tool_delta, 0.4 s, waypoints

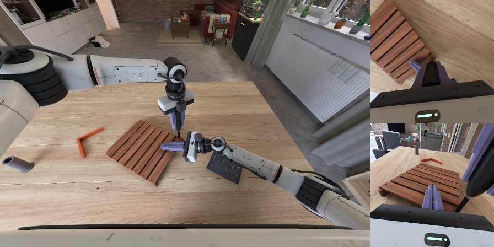R -102 529 300, -93 33 17, 18 0 98, 2. L -33 440 360, 0 100 -1, 82 0 57, 29. Base. Head 0 50. Camera 580, 0 77 64, 100 0 0

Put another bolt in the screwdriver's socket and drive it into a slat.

R493500502500498500498 L500500505500500500471
